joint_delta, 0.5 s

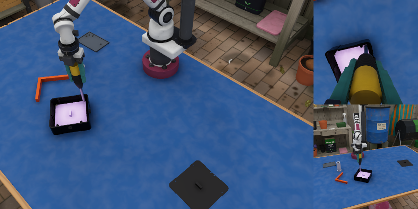R joints 11 25 103 -14 59 -63, 393 -72 158, 3 2 -100, -57 82 0, 36. Camera 776 697 961, -47 -44 -77, -68 73 0

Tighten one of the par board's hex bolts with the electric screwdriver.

R500503504503491503490
